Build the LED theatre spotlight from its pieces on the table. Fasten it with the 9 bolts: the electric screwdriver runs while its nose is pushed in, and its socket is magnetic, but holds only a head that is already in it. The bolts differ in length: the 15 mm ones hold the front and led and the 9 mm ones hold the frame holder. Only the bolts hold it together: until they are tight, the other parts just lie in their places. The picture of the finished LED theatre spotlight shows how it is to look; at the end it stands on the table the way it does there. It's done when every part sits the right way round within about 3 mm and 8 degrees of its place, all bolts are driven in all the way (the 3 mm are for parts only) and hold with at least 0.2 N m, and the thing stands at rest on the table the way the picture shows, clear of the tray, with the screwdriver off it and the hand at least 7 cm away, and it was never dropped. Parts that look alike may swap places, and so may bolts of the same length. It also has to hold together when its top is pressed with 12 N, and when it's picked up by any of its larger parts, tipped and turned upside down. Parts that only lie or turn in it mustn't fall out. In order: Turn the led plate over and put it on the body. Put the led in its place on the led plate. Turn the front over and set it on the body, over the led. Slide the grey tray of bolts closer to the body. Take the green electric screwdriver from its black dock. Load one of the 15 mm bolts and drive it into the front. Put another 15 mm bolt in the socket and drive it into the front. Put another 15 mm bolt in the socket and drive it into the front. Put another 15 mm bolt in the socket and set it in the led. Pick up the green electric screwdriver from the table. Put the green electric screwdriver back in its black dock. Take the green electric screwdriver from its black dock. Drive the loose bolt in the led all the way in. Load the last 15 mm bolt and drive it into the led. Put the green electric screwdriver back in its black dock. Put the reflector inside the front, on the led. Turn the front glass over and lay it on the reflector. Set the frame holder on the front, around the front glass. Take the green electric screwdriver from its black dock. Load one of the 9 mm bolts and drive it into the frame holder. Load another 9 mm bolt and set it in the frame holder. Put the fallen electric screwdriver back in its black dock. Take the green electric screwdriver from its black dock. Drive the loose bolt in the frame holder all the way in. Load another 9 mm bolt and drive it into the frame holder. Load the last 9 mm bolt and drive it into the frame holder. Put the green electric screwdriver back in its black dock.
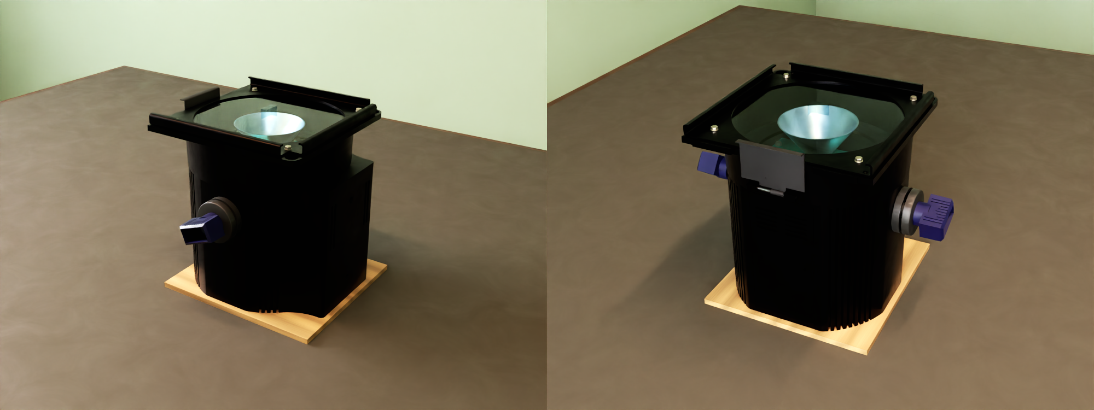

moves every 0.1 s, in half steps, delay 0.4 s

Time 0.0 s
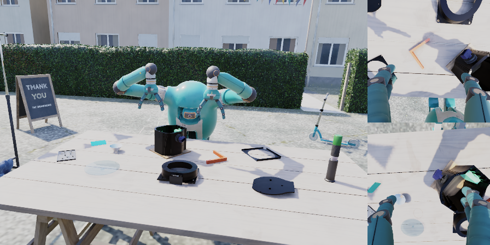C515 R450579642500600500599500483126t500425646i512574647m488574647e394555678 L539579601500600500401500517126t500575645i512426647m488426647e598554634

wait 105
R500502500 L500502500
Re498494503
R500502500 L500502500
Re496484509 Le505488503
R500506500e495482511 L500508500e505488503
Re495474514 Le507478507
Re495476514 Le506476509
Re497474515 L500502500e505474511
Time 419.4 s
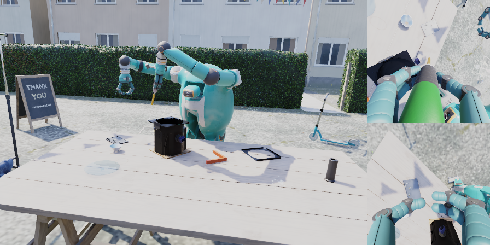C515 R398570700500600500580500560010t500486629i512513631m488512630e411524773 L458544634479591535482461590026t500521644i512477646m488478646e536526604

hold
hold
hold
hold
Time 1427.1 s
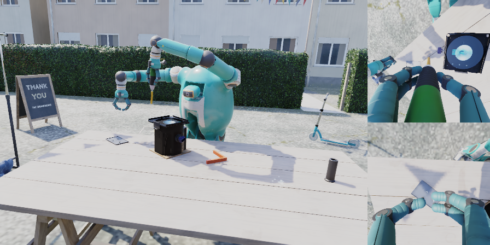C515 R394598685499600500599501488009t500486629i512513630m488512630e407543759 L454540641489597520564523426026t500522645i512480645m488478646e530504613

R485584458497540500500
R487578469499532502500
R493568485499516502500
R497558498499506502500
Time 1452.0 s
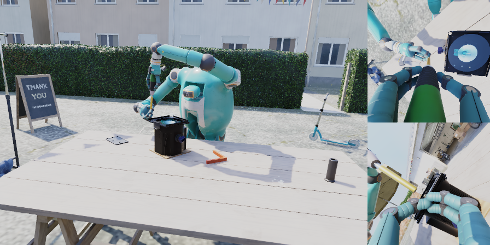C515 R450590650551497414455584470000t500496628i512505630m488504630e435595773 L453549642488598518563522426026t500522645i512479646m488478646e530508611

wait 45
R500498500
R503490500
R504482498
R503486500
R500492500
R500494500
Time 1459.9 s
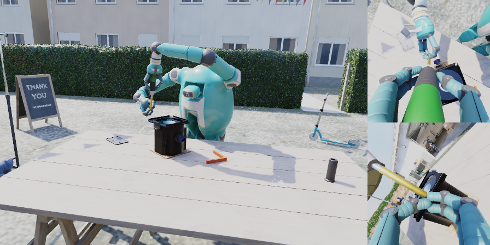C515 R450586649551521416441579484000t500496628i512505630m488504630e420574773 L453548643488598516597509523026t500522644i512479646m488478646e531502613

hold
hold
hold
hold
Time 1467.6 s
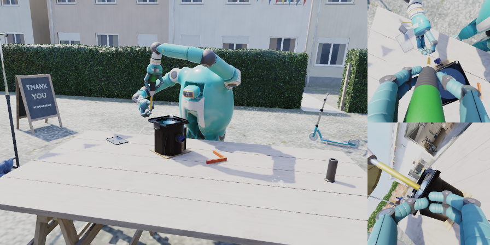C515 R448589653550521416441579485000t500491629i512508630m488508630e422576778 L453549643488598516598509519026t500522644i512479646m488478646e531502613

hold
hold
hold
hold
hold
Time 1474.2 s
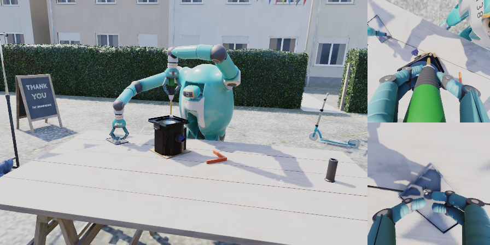C515 R395640659499600500400499495010t500486630i512513631m488513631e412561729 L481555648498600499598502518026t500522644i512479646m488478646e545496607

hold
hold
hold
hold
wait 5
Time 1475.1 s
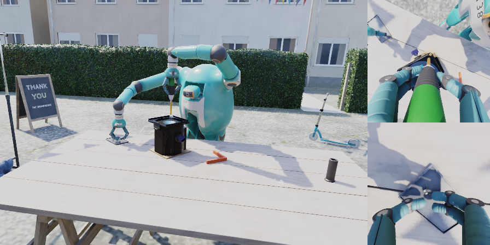C515 R395640659499600500400499495010t500486630i512513631m488513631e412561729 L481555648498600499598502518026t500522644i512479646m488478646e545496607

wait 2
R500504500500496500500 L502500501
R500512500501488498500 L503504500
R500518500501484498500 L501506498
R500516500500488500500 L500506500e502496501
R500512500 L500506500
R500508500 L500504500
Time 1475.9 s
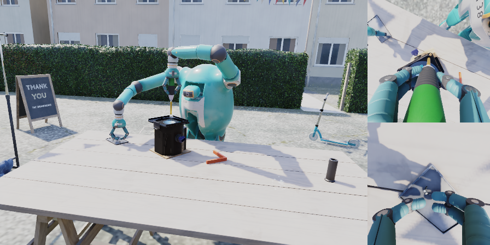C515 R395640659499600500400499493010t500486630i512513631m488513631e412561729 L482555649498600499598502518026t500522644i512479646m488478646e545496607

R500506500 L500502500
hold
L500500500
Rt500501500i500499500m500499500
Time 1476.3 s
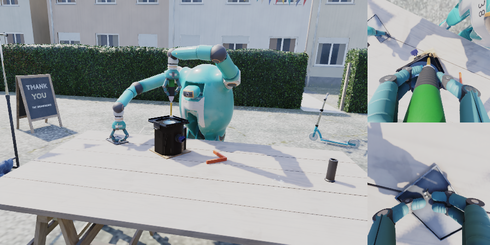C515 R395643659500600501401500485010t500486630i512513631m488513631e413562728 L482557648498600499598502518026t500522644i512479646m488478646e545496607

R500506500t500503499i500498499m500498499
Rt500505497i500496498m500496498
hold
Rt500503499m500497499
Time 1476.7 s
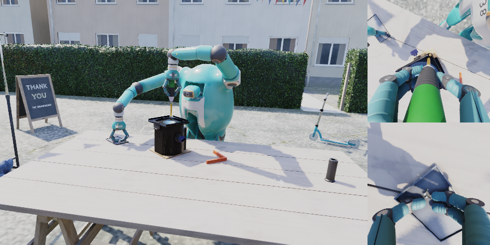C515 R395644659499600500401500485009t500486629i512513630m488513630e413563728 L482558648498600499598502518026t500522644i512479646m488478646e545497607

Rt500502500i500498500
hold
R500500500t500502500i500498500m500499500 L500498500
Rm500498501
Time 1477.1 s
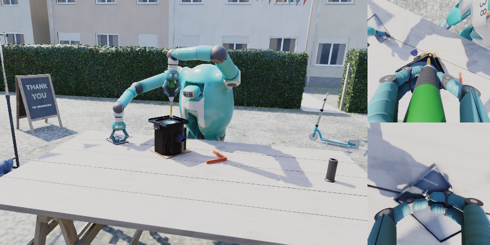C515 R395644659499600500401499485002t500490627i512510629m488509629e413563728 L482558648498600499598502518026t500522644i512479646m488478646e545497607

hold
Rt500501500i500498501
Rt500502500m500498500
Ri500498500
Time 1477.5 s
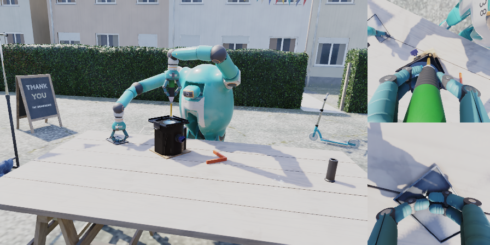C515 R395644659499600501401500485000t500492627i512508628m488508628e413563728 L482558648498600499598502518026t500522644i512479646m488478646e545497607

Rm500498500
Rt500500501i500500501m500500501
hold
hold
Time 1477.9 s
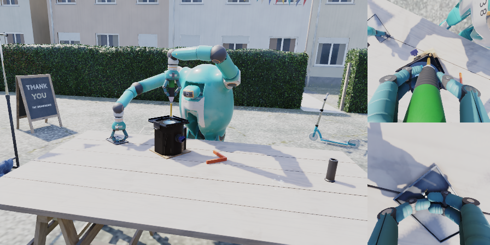C515 R395644659499600501401500485000t500494627i512506629m488506629e413563728 L482558648498600499598502518026t500522644i512479646m488478646e545497607

Rt500501500i500499500m500499500
hold
hold
hold
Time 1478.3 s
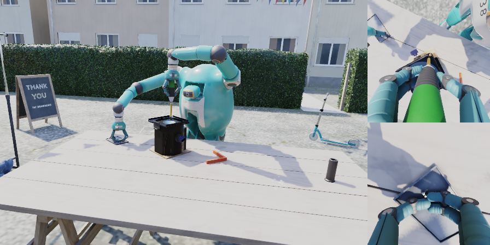C515 R395644659499600500401500485000t500494628i512506629m488505629e413563728 L482558648498600499598502518026t500522644i512479646m488478646e545497607

hold
hold
hold
hold
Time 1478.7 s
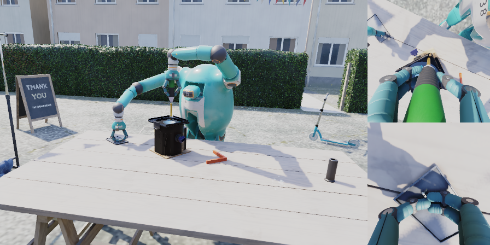C515 R395644659499600500401500485000t500494628i512505629m488505629e413563728 L482558648498600499598502518026t500522644i512479646m488478646e545497607

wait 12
L500502500
L500506500
L500508500
L502508501i500514495
L502508501
L500508500
Lt500481493m500517494
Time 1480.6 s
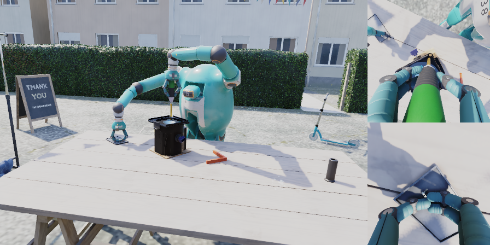C515 R395644659499600500401500485000t500494628i512505629m488505629e413563728 L482559648498600499598502518026t500522644i512479646m488478646e545497607

L501508498
hold
hold
hold
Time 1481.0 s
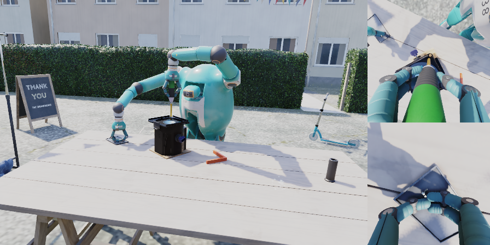C515 R395644659499600500401500485000t500495628i512505629m488505629e413563728 L482559648498600499598502518026t500522644i512480646m488478645e544497607

hold
hold
L500508497
L500508500
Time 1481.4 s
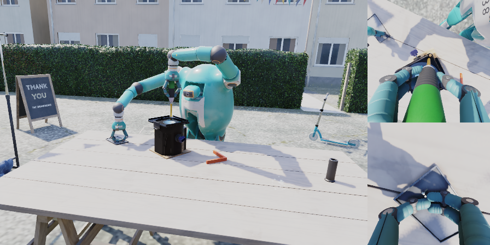C515 R395644659499600500401500485000t500495628i512505629m488505629e413563728 L482560648498600499598502518026t500522644i512480646m488478645e544497607

hold
hold
hold
hold
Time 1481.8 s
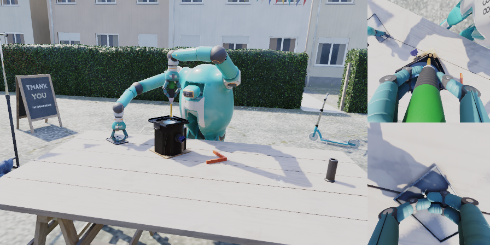C515 R395644659499600500401500485000t500495628i512505629m488505629e413563728 L482560648498600499598502518026t500522644i512480646m488478645e544497607

hold
hold
L500508500
hold
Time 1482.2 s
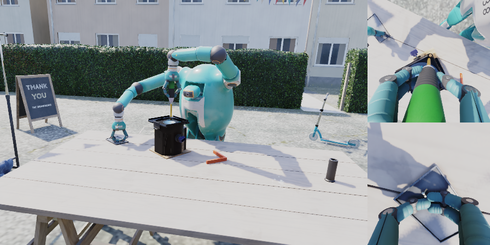C515 R395644659499600500401500485000t500495628i512505629m488505629e413563728 L482560648498600499598502518026t500522644i512480646m488478645e544498607

hold
hold
hold
L501508498
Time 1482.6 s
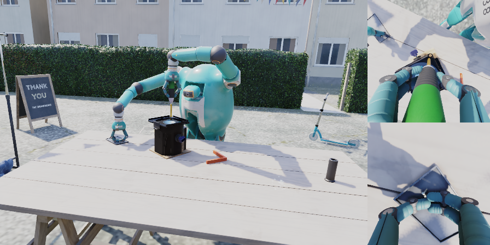C515 R395644659499600500401500485000t500495628i512505629m488505629e413563728 L482560649498600499598502518026t500522644i512480646m488478645e544498607

hold
hold
L500508500
hold
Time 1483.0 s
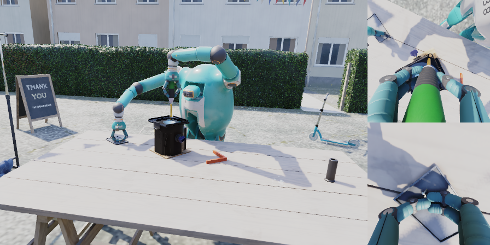C515 R395644659499600500401500485000t500495628i512505629m488505629e413563728 L482560648498600499598502518026t500522644i512480646m488478645e544498607

L501508498
hold
hold
hold
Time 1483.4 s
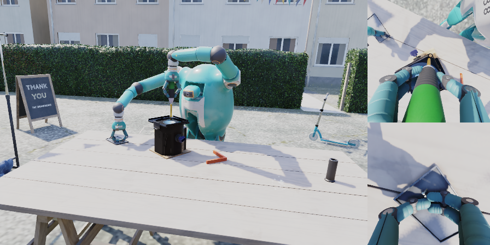C515 R395644659499600500401500485000t500495628i512505629m488505629e413563728 L482560648498600499598502518026t500522644i512480646m488478645e544498607

hold
L500508500
hold
hold
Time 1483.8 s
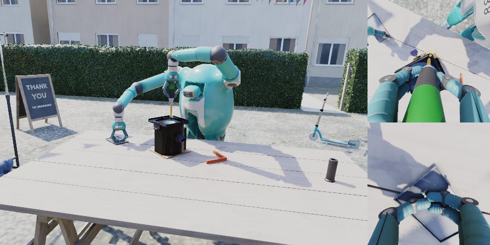C515 R395644659499600500401500485000t500495628i512505629m488505629e413563728 L482560648498600499598502518026t500522644i512480646m488478645e544498607

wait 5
L501510498
hold
hold
L500508500
hold
hold
hold
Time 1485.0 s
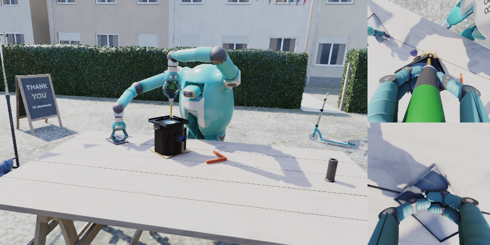C515 R395644659499600500401500485000t500495628i512505629m488505629e413563728 L482561648498600499598502518026t500522644i512480645m488478645e544498607

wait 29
Li500513496
hold
hold
hold
hold
hold
hold
Lt500480492
hold
hold
hold
hold
hold
hold
hold
R500500500
R500496500
R503488500497502498500
R507466500485506490500
R518448503472512481500i500499500
R530436506461518473500
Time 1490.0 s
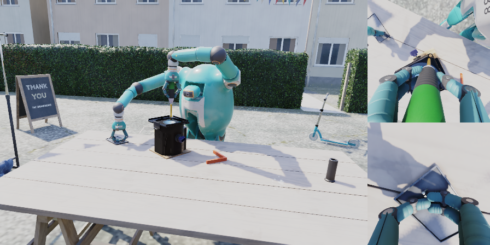C515 R395644659500600501401500485000t500494628i512505629m488505629e413563728 L482561648498600499598502518026t500522644i512480646m488478645e544498607

R541430507451520466500
R556432507450520460500
R566438507451520459500
R570442505450518456500
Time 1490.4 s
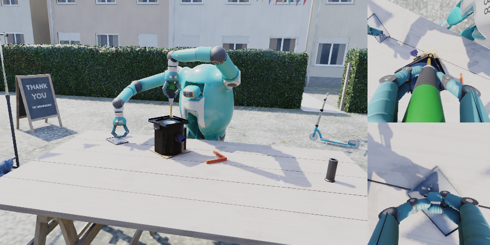C515 R398635659509599486401508491000t500495628i512505629m488505629e411561736 L482561648498600499598502518026t500522644i512480646m488478645e544498607

R570442505453516452500e524520585
R570444505454514451500t500502500i500499500m500498500
R573446504452514450500t500502499
R573448504453512448500t500503499i500498499m500497499
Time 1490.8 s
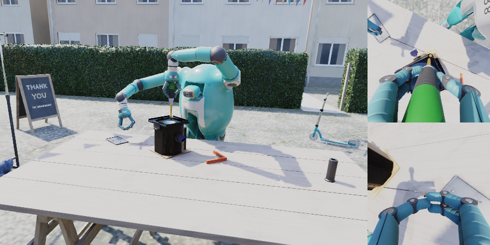C515 R411620660530581449406534499000t500495628i512505629m488505629e411560759 L482561648498600499598502518026t500522644i512480646m488478645e544498607

R572448501455508449500t500502499m500498499
R570450500457506450500
R562456499462504454500t500502499i500498499m500498499
R544468499472502466500t500503499m500497499
